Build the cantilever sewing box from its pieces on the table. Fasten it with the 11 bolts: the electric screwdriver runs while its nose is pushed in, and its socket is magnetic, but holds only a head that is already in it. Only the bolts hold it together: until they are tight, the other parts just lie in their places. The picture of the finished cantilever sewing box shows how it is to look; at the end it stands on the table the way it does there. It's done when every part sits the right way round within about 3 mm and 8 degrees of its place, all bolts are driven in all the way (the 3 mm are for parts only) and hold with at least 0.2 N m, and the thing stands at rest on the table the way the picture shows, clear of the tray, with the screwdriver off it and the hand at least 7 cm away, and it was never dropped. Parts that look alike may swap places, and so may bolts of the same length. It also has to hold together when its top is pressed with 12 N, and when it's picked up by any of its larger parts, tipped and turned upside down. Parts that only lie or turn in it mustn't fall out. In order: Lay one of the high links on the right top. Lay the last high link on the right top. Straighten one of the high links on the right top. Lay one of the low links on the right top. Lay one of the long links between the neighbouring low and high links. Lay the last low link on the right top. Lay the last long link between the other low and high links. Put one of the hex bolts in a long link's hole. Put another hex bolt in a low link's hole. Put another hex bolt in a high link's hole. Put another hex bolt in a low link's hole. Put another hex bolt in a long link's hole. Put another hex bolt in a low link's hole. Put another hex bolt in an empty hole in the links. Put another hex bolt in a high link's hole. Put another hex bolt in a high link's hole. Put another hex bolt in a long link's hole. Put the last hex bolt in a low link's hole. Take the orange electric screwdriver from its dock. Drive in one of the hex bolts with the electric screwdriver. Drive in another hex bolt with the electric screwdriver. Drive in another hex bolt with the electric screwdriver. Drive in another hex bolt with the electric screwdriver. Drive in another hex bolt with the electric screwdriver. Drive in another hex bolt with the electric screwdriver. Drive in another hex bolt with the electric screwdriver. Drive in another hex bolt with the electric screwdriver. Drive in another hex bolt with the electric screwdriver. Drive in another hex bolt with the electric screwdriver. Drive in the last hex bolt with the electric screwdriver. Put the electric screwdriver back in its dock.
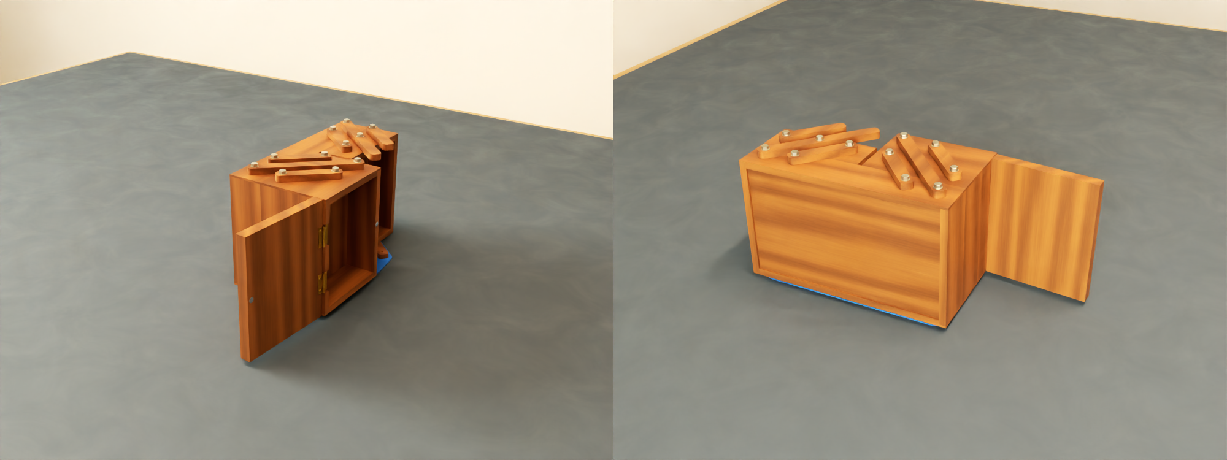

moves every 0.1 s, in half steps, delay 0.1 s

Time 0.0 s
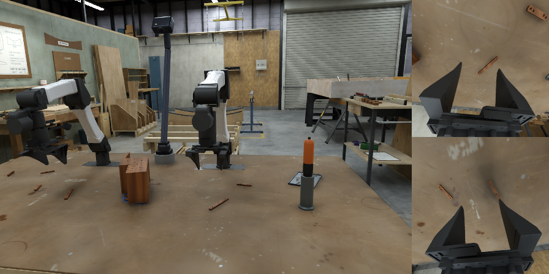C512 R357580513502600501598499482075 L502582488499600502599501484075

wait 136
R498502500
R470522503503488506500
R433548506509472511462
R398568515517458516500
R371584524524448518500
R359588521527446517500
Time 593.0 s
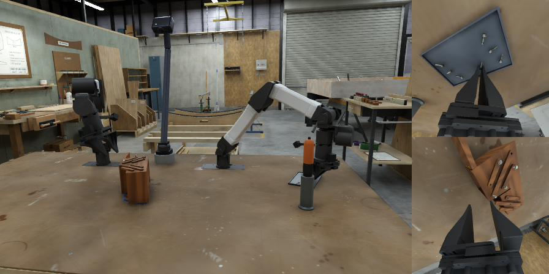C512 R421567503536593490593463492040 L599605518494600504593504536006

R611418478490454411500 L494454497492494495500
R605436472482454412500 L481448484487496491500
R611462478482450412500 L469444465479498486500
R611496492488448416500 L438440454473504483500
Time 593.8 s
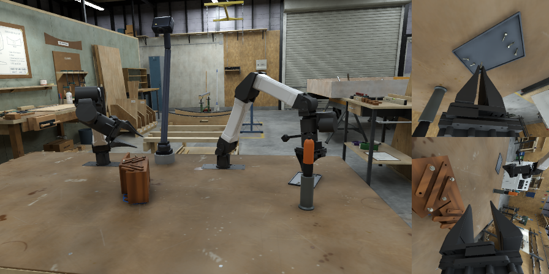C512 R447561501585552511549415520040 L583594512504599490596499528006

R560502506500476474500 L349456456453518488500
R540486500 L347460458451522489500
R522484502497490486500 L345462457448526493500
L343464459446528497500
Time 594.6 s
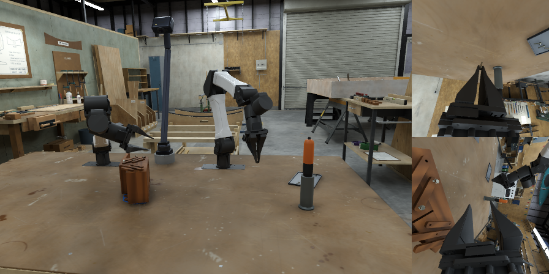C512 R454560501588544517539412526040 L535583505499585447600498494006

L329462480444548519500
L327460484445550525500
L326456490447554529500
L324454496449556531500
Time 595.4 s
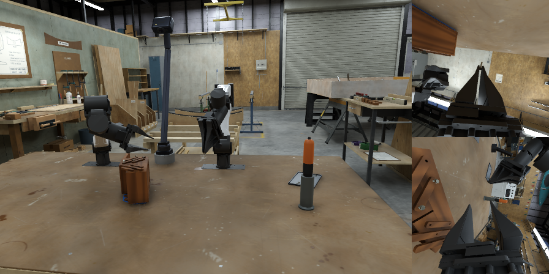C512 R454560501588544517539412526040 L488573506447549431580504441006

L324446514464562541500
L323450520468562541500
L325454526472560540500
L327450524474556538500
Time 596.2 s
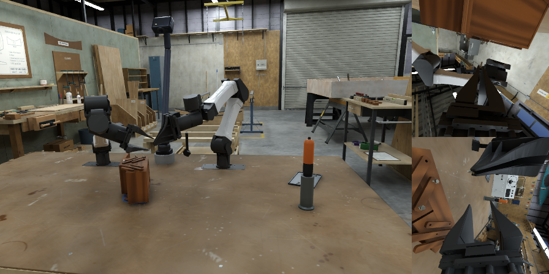C512 R454561501588544517539412526040 L444569513409522464538507408006

L440526521499520512500
L468534517501512508500
L488538517504508504500
L497540516506504501500
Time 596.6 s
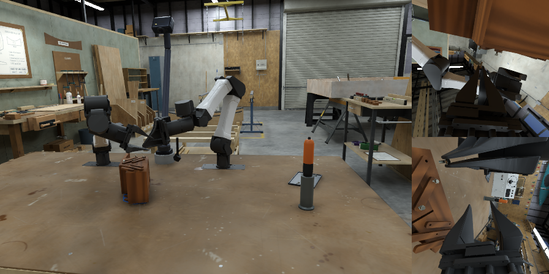C512 R454561501588544517539412526040 L439572514407520469533508406006

L497530512506504501500
L495516510
hold
hold
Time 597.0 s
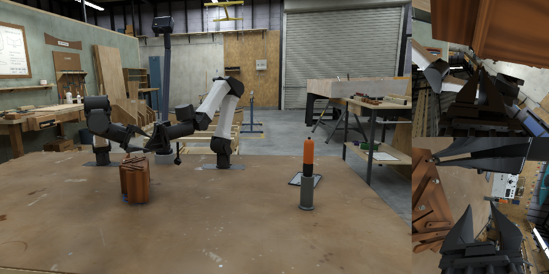C512 R454561501588544517539412526040 L439575515407521469533508406006

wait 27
L499508510
L499498508504500502500
L501492506
L501490506
L499494506
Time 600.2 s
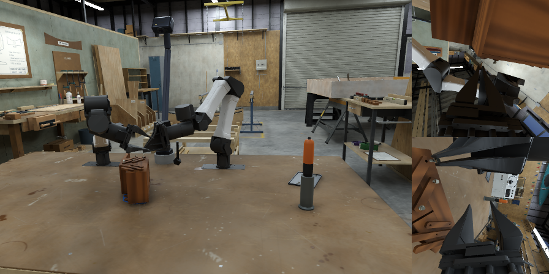C512 R454561501588544517539412526040 L439574515407520469533509406006

L499504506506500499500
L500516504510500497500
L500522504
L500524504511500495500
L498524502509500495500
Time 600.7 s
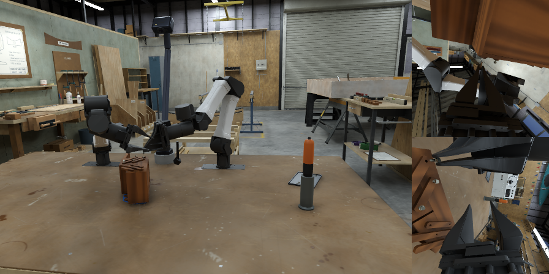C512 R454561501588544517539412526040 L439575515407521469533509406006

L498520500504500496500
L501516494502496496500
hold
L498508502502502498500
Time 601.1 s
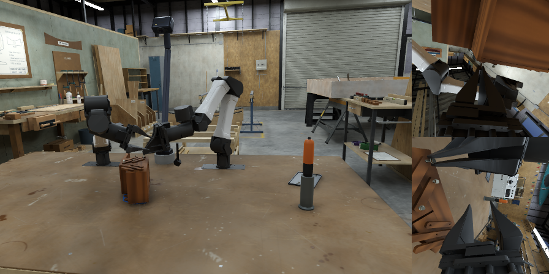C512 R454561501588544517539412526040 L439576514408522469534510406006

L495508510504506500500
hold
L495510508
L500510496502498498500
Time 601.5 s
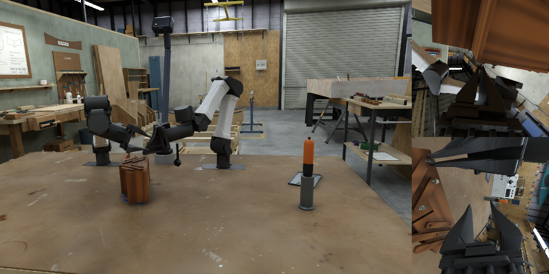C512 R454561501588544517539412526040 L438577515407523470533510406006

L503510490500494498500
L503508490
L501506494500496498500
L498506504502502500500
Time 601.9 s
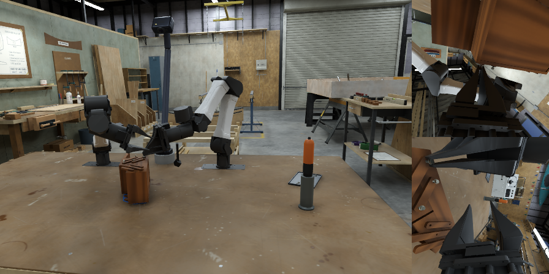C512 R454561501588544517539412526040 L439577514408523469534510407006

L497506510504506500500
L499512506504504498500
L500514504504502496500
L502516502504500496500
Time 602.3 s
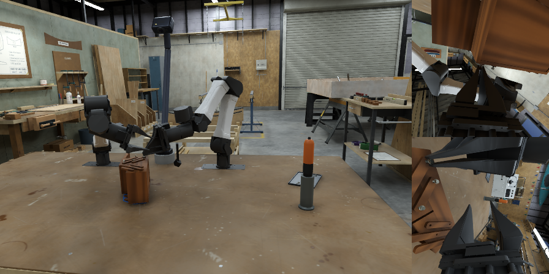C512 R454561501588544517539412526040 L439578514408523469534511406006

L500514502
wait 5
L502506500502500498500
L502500500500500500514
L500496500498500502508
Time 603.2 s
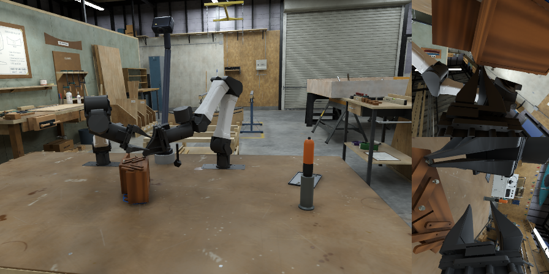C512 R454561501588544517539412526040 L439578514408524469534511407008

L500496500
hold
hold
hold
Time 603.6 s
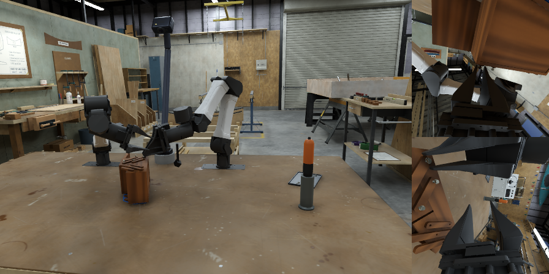C512 R454561501588544517539412526040 L439578514408523469534511406014

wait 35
L500490500
L500480500495500506500
L500470500493500507500
L500464500491500507500
L504464500495498506500
L512476499506496501500
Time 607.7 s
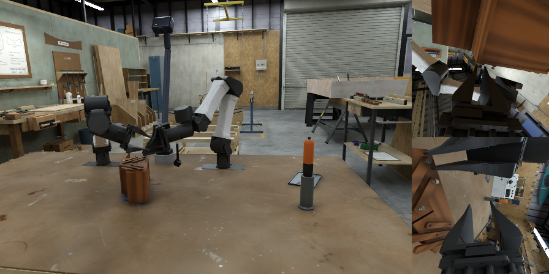C512 R454561501588544517539412526040 L439576514407521469534510406014

L526490500519490492500
L548502502532480485500
L578512503544468482500
L616524509552454479500
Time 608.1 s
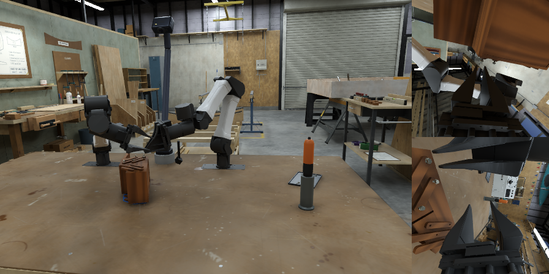C512 R454561501588544517539412526040 L442575515409525467537513408014

L646528510558440481505
L660522507562428484500
L668522508565418488497
L668532512573410491500
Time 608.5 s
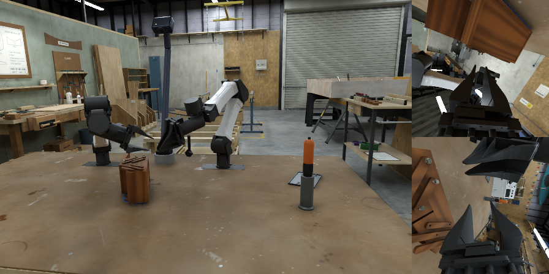C512 R454561501588544517539412526040 L462574513423538448563528427016

L668536512575402497500
L666532511576396501500
L662532511574390507500
L656534512573388511500
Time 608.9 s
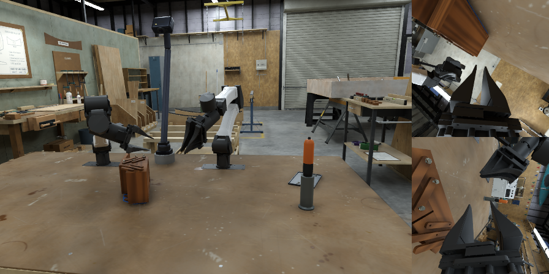C512 R454561501588544517539412526040 L483577512447553434584541466016

L650534510571386515500
L648532510567384518500
L646526510564384520500
L644522509560382524500
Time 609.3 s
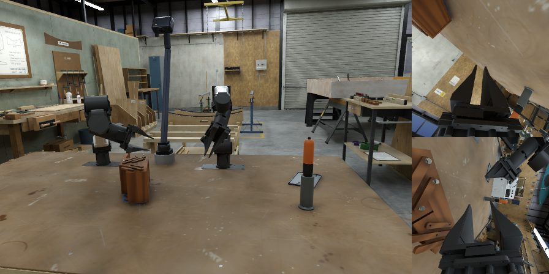C512 R454561501588544517539412526040 L507581511483573434582547532016

L644520509558382525500
L646522510556382527500
L648522510556384527500
L650524508554388529500
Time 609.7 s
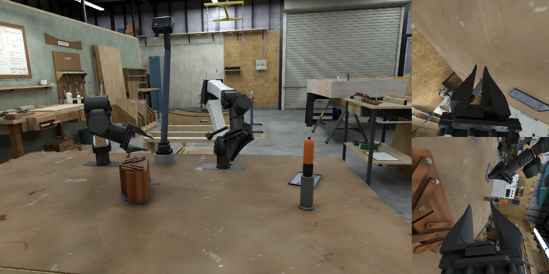C512 R454561501588544517539412526040 L525584511503586450551542575016

L648526508552394529500
L646526508550400529500
L642528509548408527500
L642528505546414524500
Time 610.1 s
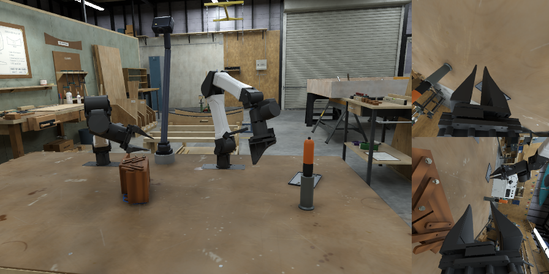C512 R455561501588544517539412526040 L546588511508597475504525597016

L642534503542422522500
L643544501536430519500
L633550498531442517500
L617552497523452514500
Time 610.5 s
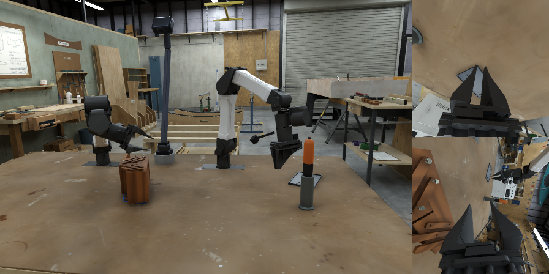C512 R455561501588544517539412526040 L568593510503600494468506595016

L597550495517464510500
L575546495510474505500
L548542498508482503500
L523540508508488505500
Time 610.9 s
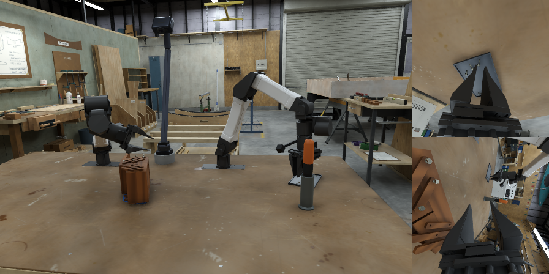C512 R455561501588544518539412526040 L582600509499600501453498588016

L507536511508492505500
L503530510
L503524510506494503500
hold
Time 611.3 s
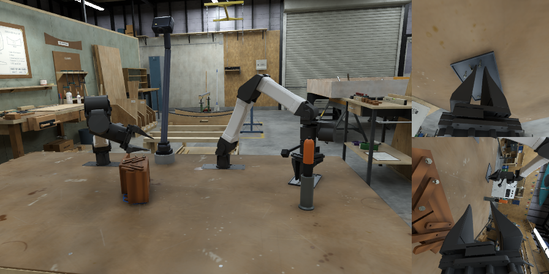C512 R455561501588544518539412526040 L582603509497600503452495587016

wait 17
L499520508
L498522504504498504500
L496524502503500506500
L494526503505500507500
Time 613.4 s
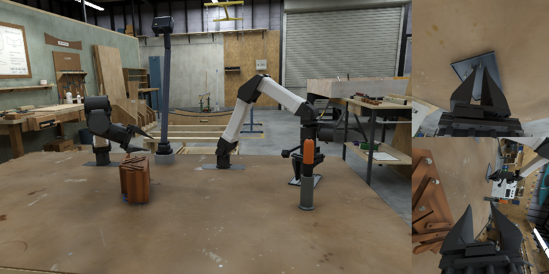C512 R455561501588544518539412526040 L582604509496600504451495587016

L494526503
L496524504505500507500
L498522504
L498522504
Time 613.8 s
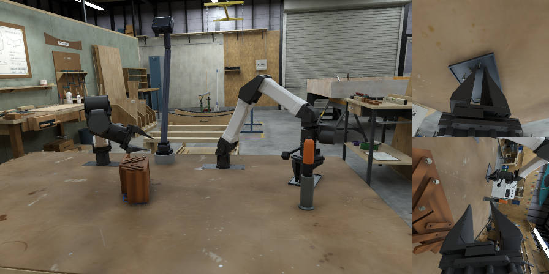C512 R455561501588544518539412526040 L582605510494600505452493587016

L498520504
L498520504
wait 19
L498516504
L500506502502500502500
L500500500500500500484
L500498500
L500498500500500500500
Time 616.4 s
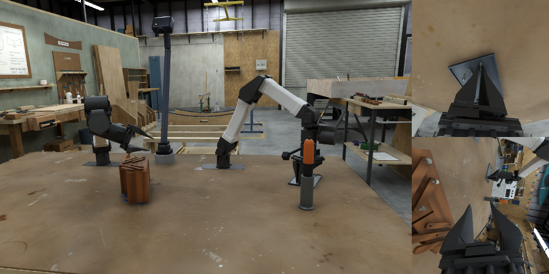C512 R455561501588544518539412526040 L582605509495600504452494587005

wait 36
R495490487499504492500 L502494500498500498500
R474458453492518483500 L504482496496500496500
R449432423486532475500 L507474495495500493500
R419408402487544469500 L507468493493500491500
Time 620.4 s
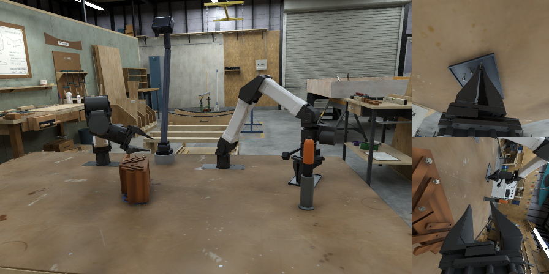C512 R454563500589543517539411524040 L582605509495600504452494587005

R391386395483552464500 L505462490491502491500
R378388406487550465500 L497450486489508491500
R384410427493544469500 L486444483487516491500
R403436445496534476500 L468444481483524490500
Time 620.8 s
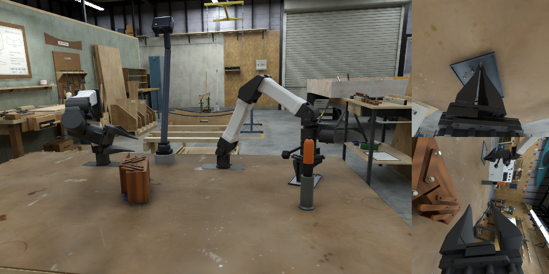C512 R436554485594533490534407516040 L582602508498600502452497588005

R424466453500526482500 L440442478477538488500
R444488455501518486500 L406440477473552485500
R465496463501510490500 L378440475469564483500
R482494476 L362442471464576479500
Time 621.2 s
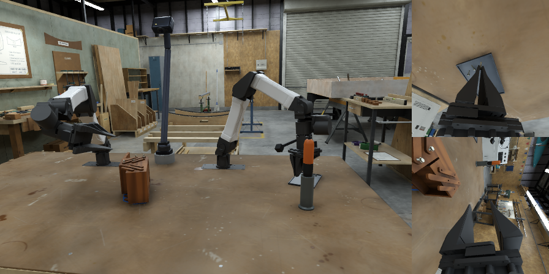C512 R425552477593528478531405510040 L573596507503600494468506595005

L356446467458586476500
L352454470454594474500
L350462472452600471500
L348466470450606471500
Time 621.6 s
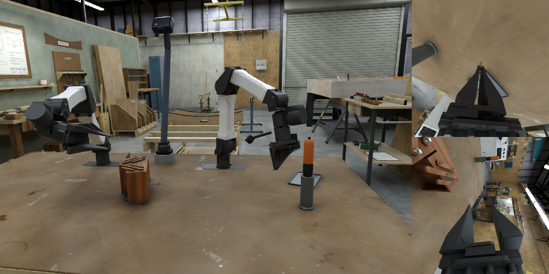C512 R424552477593527477530405510040 L551589504508597476507524597005

L345468465447612469500
L343466463443616469500
L341464461439620468500
L343460463435620468500
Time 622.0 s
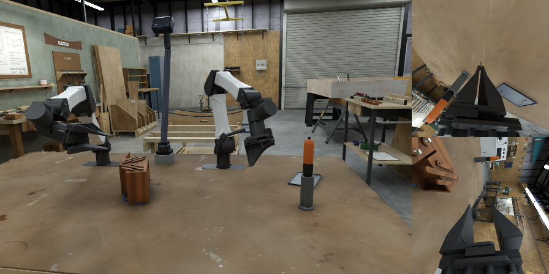C512 R424552477593527477530405510040 L529585500501588452556539573005

L343456463431620469500
L343452461424620471500
L341448459420618472500
L335444461418614474500
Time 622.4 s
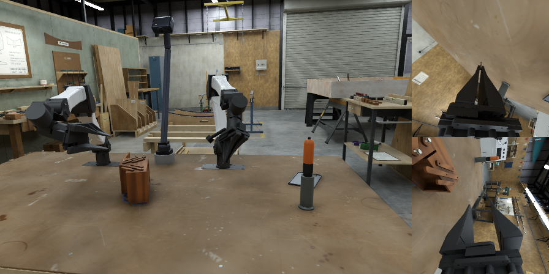C512 R424552477593527477530405510040 L509581497482574435585544527005

L329442462416610478500
L328444466415604482500
L328448470417598484500
L330452474417592488500
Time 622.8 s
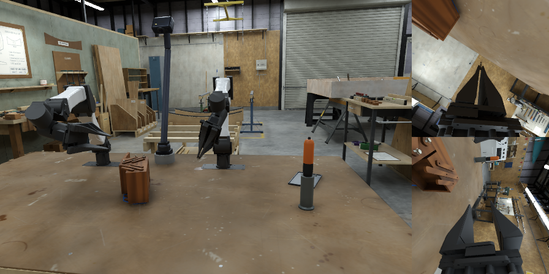C512 R424552477593527477530405510040 L486575494453554431588536468005

L328452474418584492500
L324442472418578498500
L326438470421570503500
L330444474427564505500
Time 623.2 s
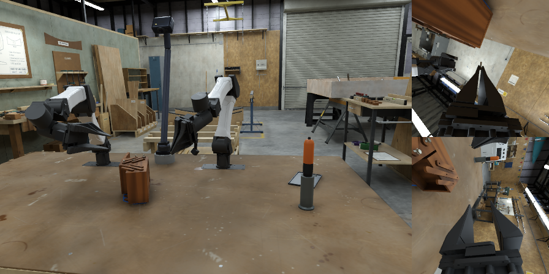C512 R424552477593527477530405510040 L459570492426534442565515426005

L340452475437554508500
L356460477445544511500
L381480483457534510500
L416514496471526505500
